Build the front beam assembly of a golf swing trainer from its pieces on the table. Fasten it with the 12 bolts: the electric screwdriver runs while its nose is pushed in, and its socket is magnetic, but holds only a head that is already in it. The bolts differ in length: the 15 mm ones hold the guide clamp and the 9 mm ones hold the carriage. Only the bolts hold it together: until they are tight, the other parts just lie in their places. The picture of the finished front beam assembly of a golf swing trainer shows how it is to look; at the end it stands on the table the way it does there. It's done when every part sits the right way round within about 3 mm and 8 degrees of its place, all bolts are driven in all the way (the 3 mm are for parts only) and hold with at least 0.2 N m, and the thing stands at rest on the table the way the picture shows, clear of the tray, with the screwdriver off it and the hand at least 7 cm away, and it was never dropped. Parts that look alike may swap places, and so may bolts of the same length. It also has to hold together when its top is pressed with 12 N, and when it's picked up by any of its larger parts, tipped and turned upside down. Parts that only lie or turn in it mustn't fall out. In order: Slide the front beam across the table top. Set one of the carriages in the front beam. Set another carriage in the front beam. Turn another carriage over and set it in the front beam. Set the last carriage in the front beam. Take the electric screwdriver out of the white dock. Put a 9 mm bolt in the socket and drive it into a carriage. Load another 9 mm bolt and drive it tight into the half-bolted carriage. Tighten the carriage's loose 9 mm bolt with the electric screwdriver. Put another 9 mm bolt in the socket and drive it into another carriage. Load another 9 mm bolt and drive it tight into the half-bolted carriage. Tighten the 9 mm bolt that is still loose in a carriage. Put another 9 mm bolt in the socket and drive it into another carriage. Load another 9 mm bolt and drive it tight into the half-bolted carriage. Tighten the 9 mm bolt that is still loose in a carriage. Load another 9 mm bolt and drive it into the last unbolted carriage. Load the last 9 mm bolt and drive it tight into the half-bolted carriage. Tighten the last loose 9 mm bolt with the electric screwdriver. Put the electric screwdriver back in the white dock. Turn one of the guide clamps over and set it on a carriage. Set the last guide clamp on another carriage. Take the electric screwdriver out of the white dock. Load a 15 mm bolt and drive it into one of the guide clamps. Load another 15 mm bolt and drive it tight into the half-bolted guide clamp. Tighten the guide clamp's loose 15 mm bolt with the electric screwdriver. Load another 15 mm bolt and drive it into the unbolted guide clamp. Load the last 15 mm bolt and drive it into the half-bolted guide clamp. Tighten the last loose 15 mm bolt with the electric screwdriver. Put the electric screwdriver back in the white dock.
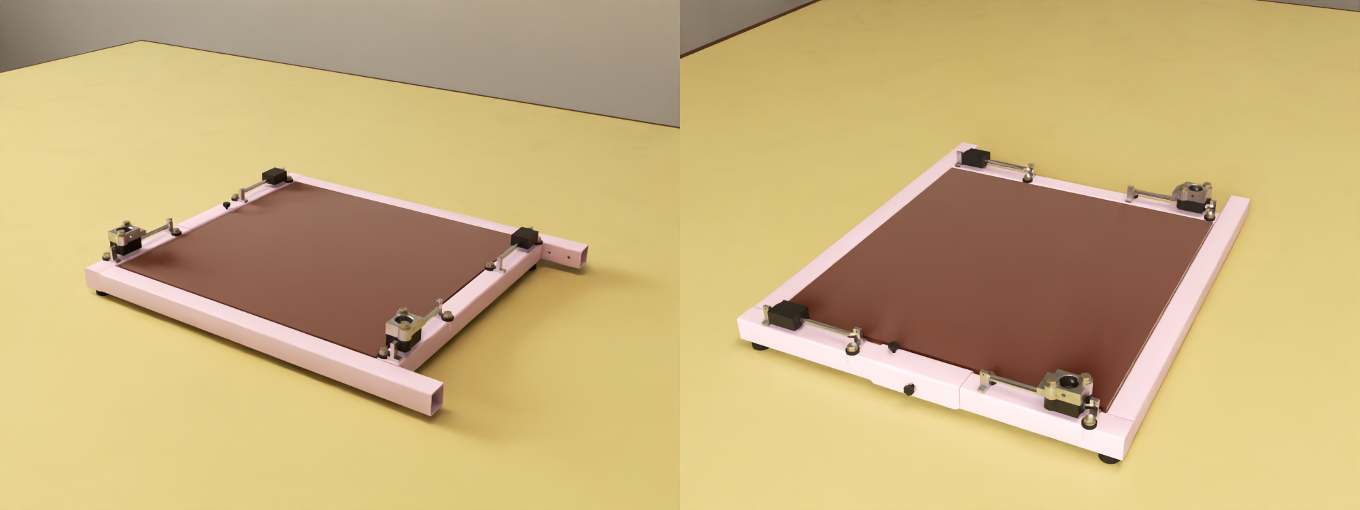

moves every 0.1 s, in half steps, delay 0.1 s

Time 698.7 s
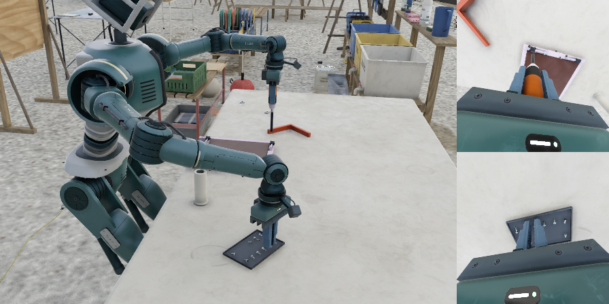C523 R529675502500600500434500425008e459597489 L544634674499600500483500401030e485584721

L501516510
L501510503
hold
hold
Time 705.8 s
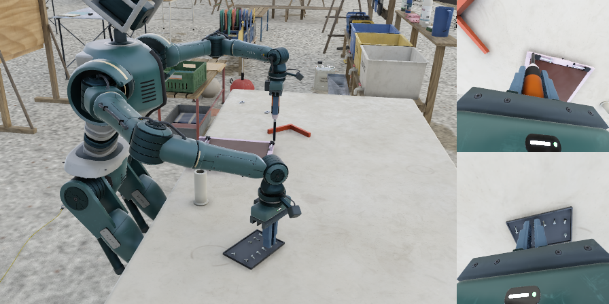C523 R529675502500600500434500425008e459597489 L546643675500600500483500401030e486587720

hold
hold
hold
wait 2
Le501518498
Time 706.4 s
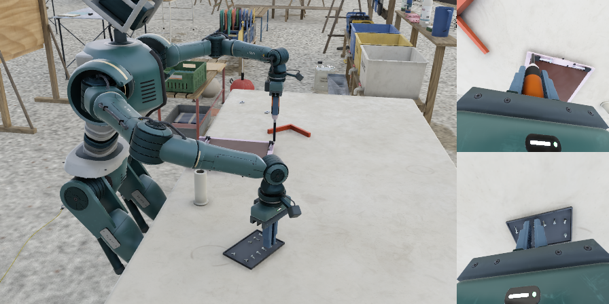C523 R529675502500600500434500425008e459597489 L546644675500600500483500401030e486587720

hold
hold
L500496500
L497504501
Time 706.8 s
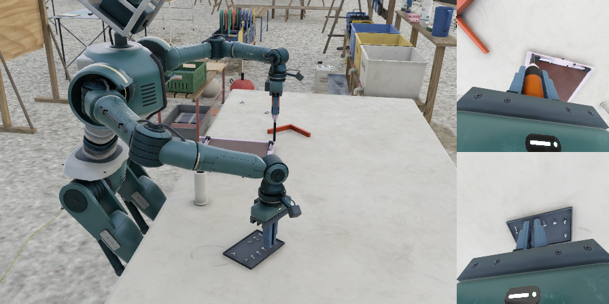C523 R529674502500600500434500425008e458598489 L546644675500600500483500401030e486590720

hold
R500500500 L499500497
hold
L502500496
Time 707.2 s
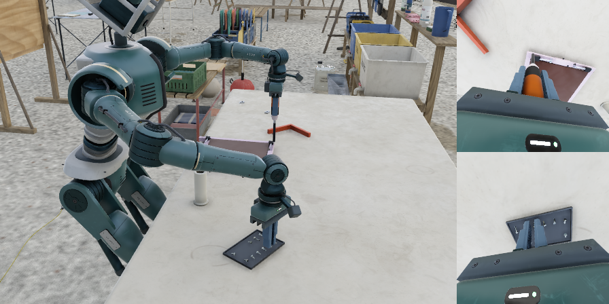C523 R529675502500600500434500425008e458598489 L546644675500600500483500401030e486590720

L503500499
L504500502
L501502503
L500504504
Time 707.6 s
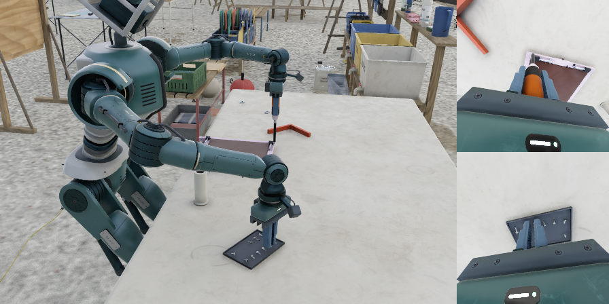C523 R529674502500600500434500425008e458598489 L546644675500600500483500401030e486590720

L497502505
L496502503
L496502500
hold
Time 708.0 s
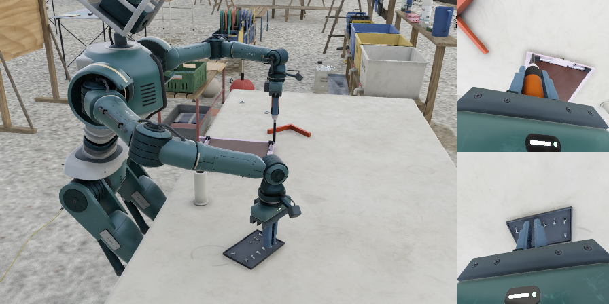C523 R529675502500600500434500425008e458598489 L546644675500600500483500401030e486590721

hold
hold
hold
L503498499
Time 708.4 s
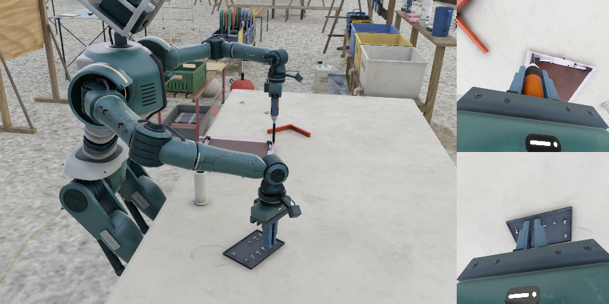C523 R529675502500600500434500425008e458598489 L546645675500600500483500401030e486590721

hold
Le502542496
Re500500500
Le501518498
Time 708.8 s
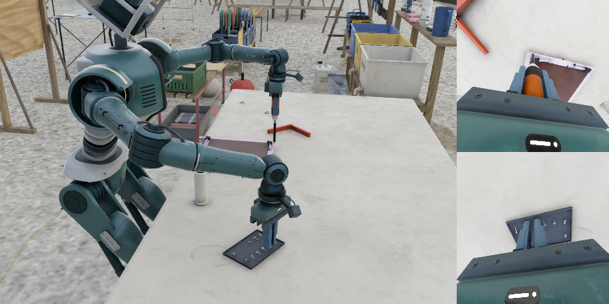C523 R529675502500600500434500425008e458599488 L546644675500600500483500401030e486595720

L497502501
hold
hold
hold
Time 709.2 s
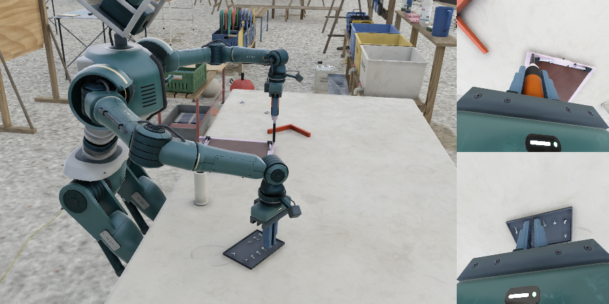C523 R529675502500600500434500425008e458599489 L546645675500600500483500401030e486596720

hold
hold
hold
hold
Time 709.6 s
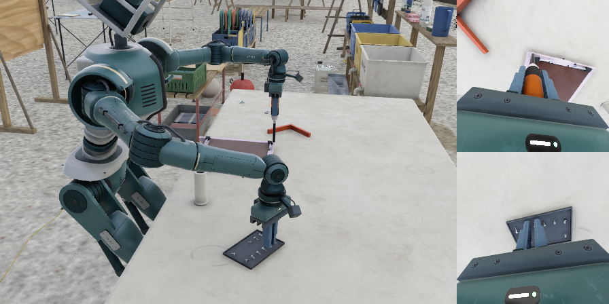C523 R529674502500600500434500425008e458599489 L546645675500600500483500401030e486595720

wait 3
L497500501
L497502501
L498502499
hold
hold
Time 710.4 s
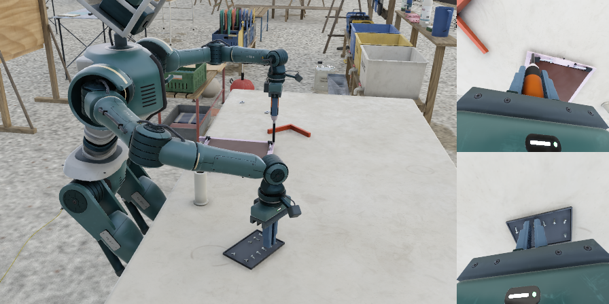C523 R529674502500600500434500425008e458599489 L545645675500600500483500401030e486596720

L500502500
hold
L502502501
L502500501
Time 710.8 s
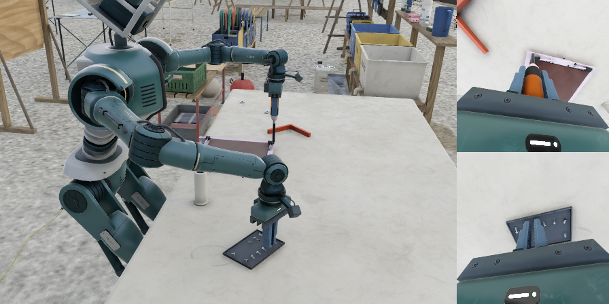C523 R529675502500600500434500425008e458599489 L545645675500600500483500401030e486596720

hold
L499502502
hold
L496500503
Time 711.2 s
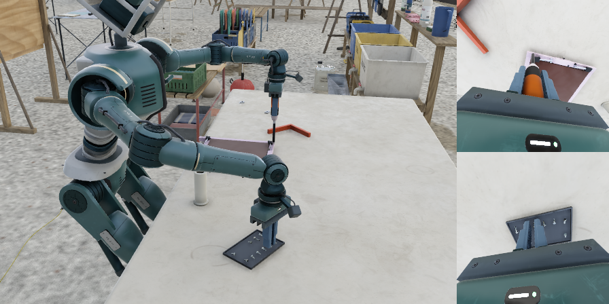C523 R529675502500600500434500425008e458599489 L545645675500600500483500401030e486596721

L497500501
hold
L502500496
L504500497
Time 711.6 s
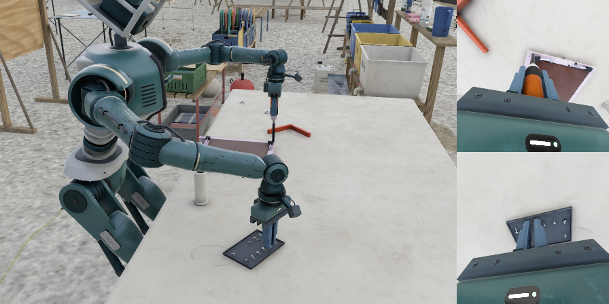C523 R529675502500600500434500425008e458599489 L545645675500600500483500401030e486596721

hold
L499502502
L496502503
hold
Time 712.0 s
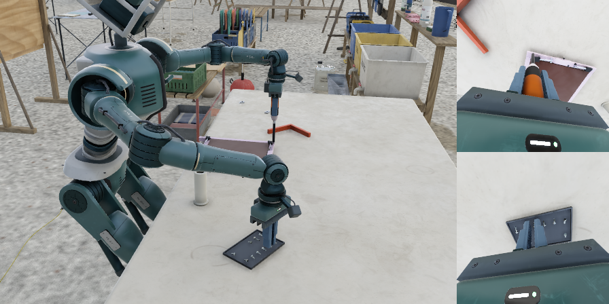C523 R529674502500600500434500425008e458599489 L545645675500600500483500401030e486596721

hold
hold
hold
Le501538494
L500500500
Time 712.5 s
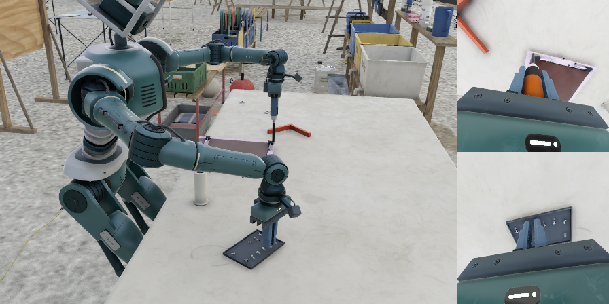C523 R529674502500600500434500425008e458598489 L545645675500600500483500401030e486598720

L504500500
L505500498
hold
hold
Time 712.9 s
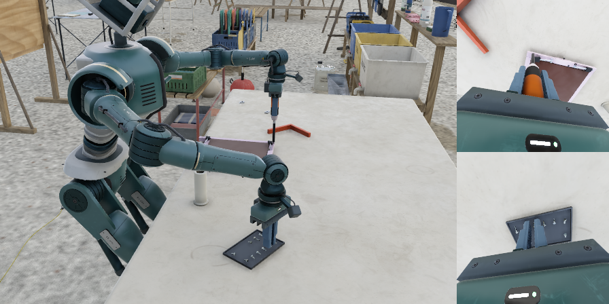C523 R529675502500600500434500425008e458598489 L546645675499600500483500401030e486600719

hold
hold
hold
hold
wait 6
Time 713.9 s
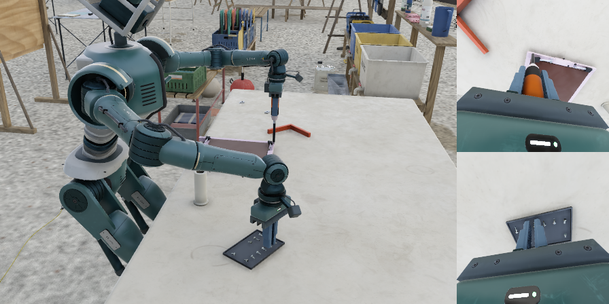C523 R529674502500600500434500425008e458598489 L546645675500600500483500401030e486600719

hold
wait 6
L499500502
L499502502
hold
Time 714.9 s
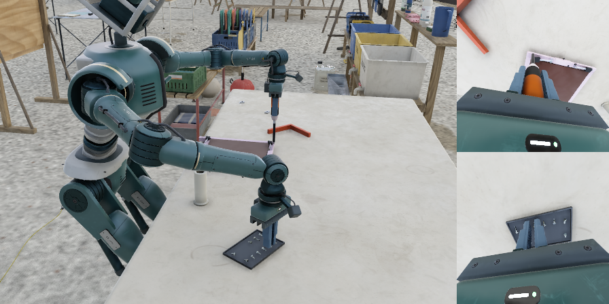C523 R529674502500600500434500425008e458598489 L546645675500600500483500401030e486600720

hold
hold
L499500502
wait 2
L498502499
hold
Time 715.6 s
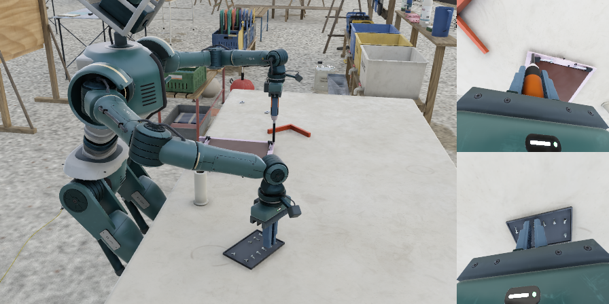C523 R529675502500600500434500425008e458598489 L545645675500600500483500401030e486600720

L500500500
L501500498
L503500499
hold
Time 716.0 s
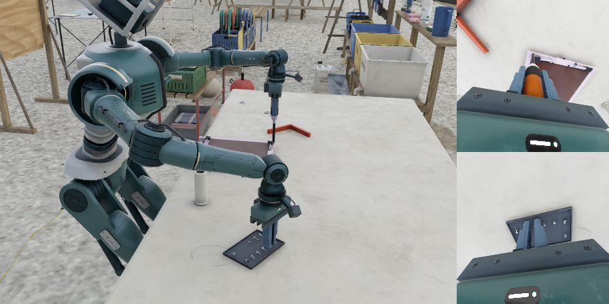C523 R529674502500600500434500425008e458598489 L545645675500600500483500401030e486600720

L502500501
hold
L499502502
L496500503
hold
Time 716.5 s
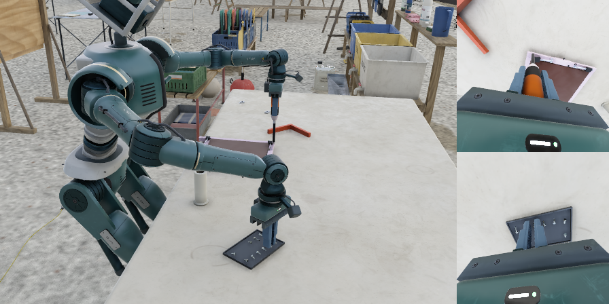C523 R529675502500600500434500425008e458598489 L545645676500600500483500401030e486600720

L498502499
hold
L499500497
L502502496
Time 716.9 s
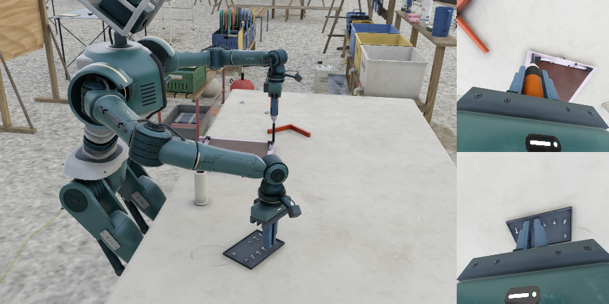C523 R529674502500600500434500425008e458598489 L545645675500600500483500401030e486600720

L504500497
hold
hold
L499500502
L496500503
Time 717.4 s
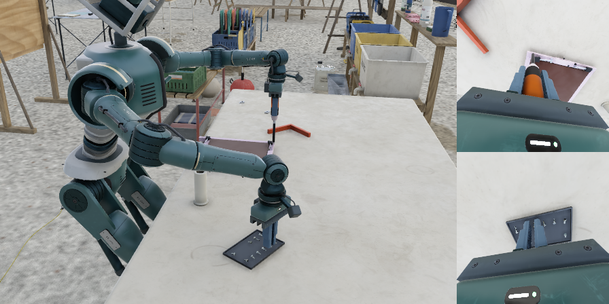C523 R529675502500600500434500425008e458598489 L545645675500600500483500401030e486600720

hold
hold
hold
hold
Le502536492
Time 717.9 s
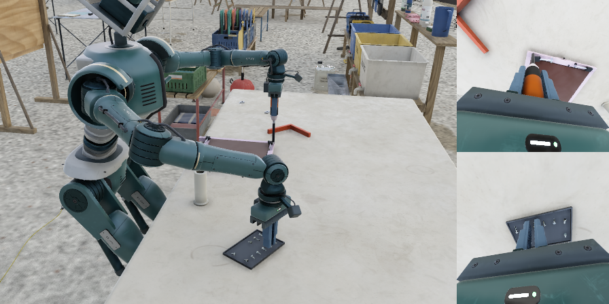C523 R529675502500600500434500425008e458598489 L545645675500600500483500401030e486600720

hold
L502502501
L504502500
L505500498
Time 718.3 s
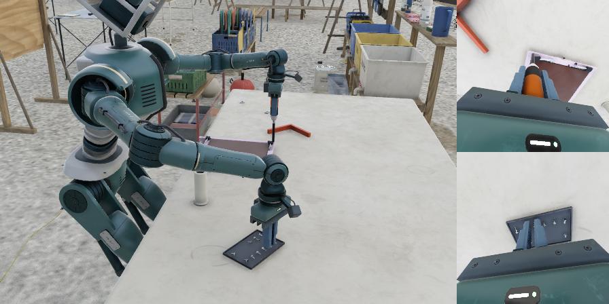C523 R529674502500600500434500425008e458599489 L545645675500600500483500401030e486605719

hold
hold
hold
hold
hold
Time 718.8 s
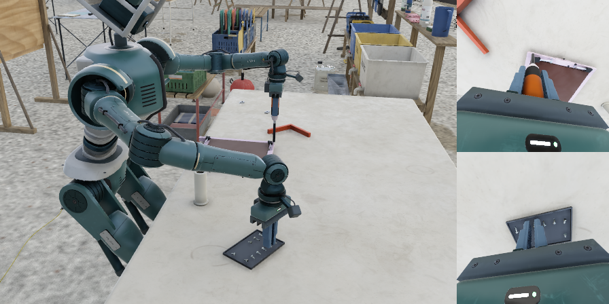C523 R529674502500600500434500425008e458599489 L546645675500600500483500401030e487605718

hold
hold
hold
hold
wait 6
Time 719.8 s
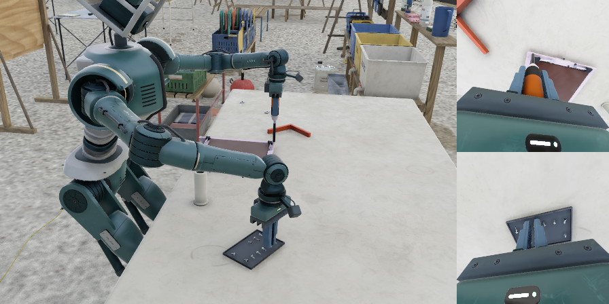C523 R529674502500600500434500425008e458599489 L546645675500600500483500401030e487605718

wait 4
L499502502
L497502501
L496500503
hold
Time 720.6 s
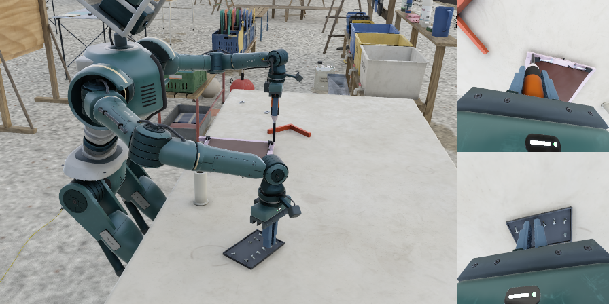C523 R529674502500600500434500425008e458599489 L546645675500600500483500401030e486605719

L499502502
hold
hold
L501502498
hold
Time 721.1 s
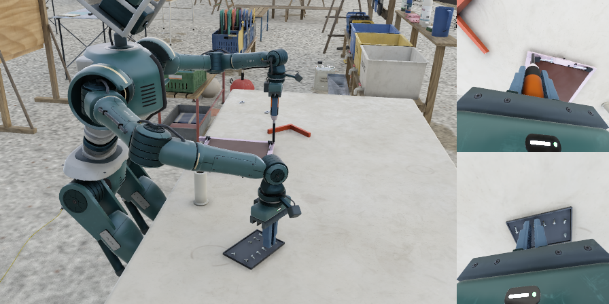C523 R529674502500600500434500425008e458599489 L545645676500600500483500401030e486605719

L501500498
L503500499
hold
L502500501
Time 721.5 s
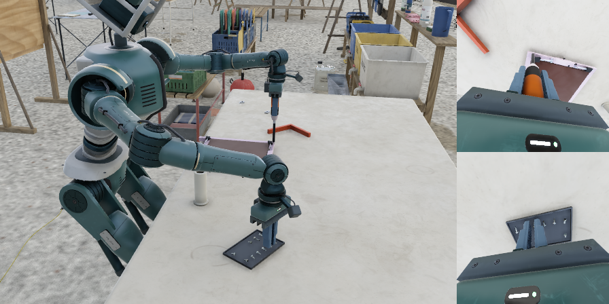C523 R529675502500600500434500425008e458599489 L546645675499600500483500401030e486605718

hold
L499500502
hold
L497502501
L497502501
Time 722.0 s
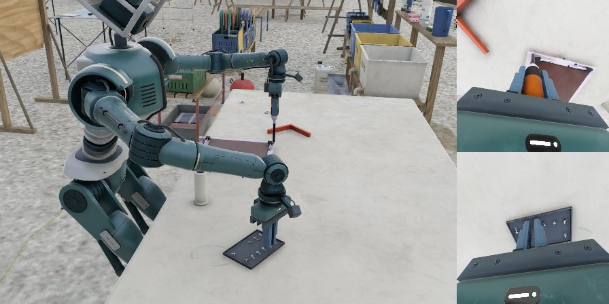C523 R529674502500600500434500425008e458599489 L546645676500600500483500401030e486605719

L496500500
hold
L500502500
L501502498
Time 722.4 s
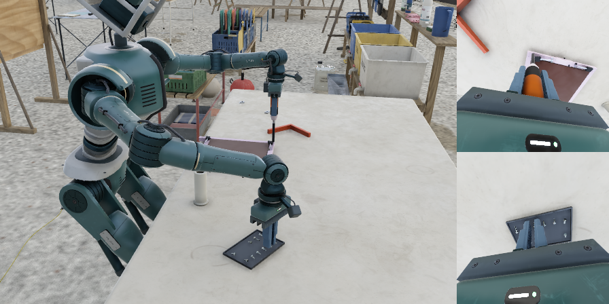C523 R529674502500600500434500425008e458599489 L545645676500600500483500401030e486605719

hold
L504502497
L504500497
L504500497
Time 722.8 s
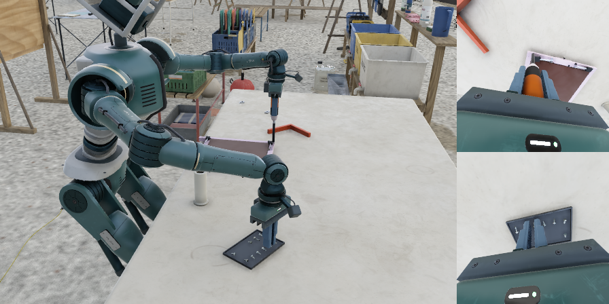C523 R529674502500600500434500425008e458599489 L545645675499600500483500401030e486605718

L503500499
L504500502
hold
hold
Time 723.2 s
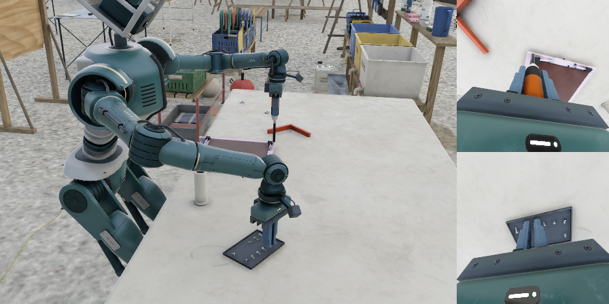C523 R529675502500600500434500425008e458599489 L546645675500600500483500401030e487605718

L499500502
L499502502
L499500502
L496502503
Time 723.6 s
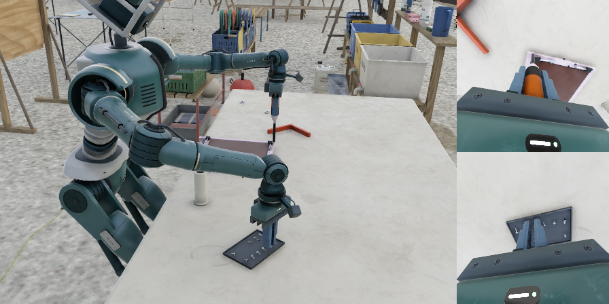C523 R529674502500600500434500425008e458599489 L546645676500600500483500401030e486605719

hold
L496502503
L497502501
hold
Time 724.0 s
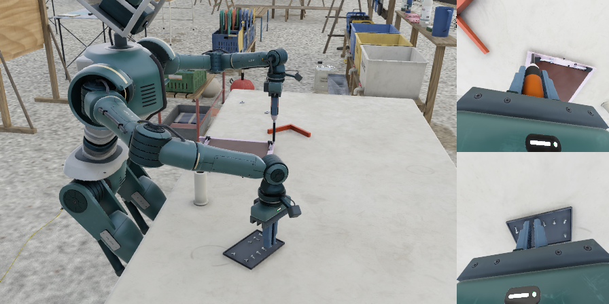C523 R529674502500600500434500425008e458599489 L545644676501600500483500401030e486605719

L498504499
hold
hold
hold
Le502522492
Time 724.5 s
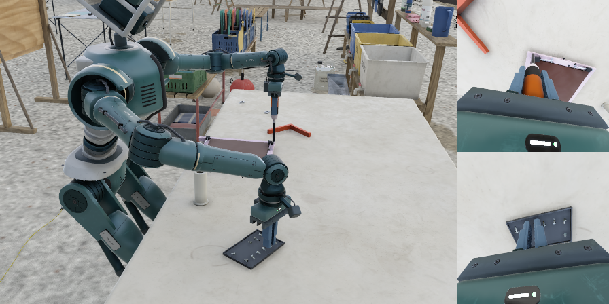C523 R529675502500600500434500425008e458599489 L545644676501600500483500401030e486605719

hold
hold
hold
hold
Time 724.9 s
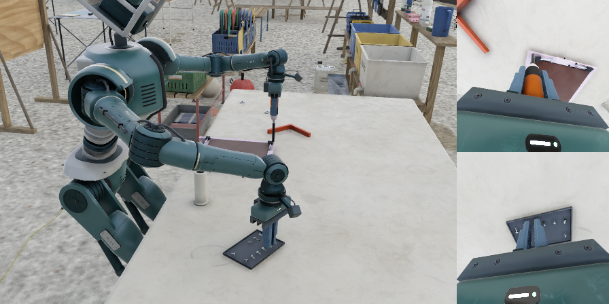C523 R529674502500600500434500425008e458599489 L545644676500600501483501401030e486607718

hold
hold
hold
hold
hold
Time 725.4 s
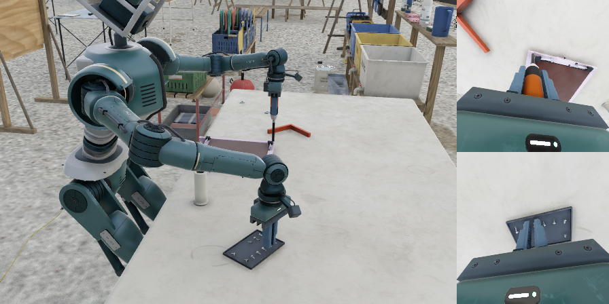C523 R529674502500600500434500425008e458599489 L545644676500600501483501401030e486607718

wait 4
L503504499
L504502500
hold
L504500497
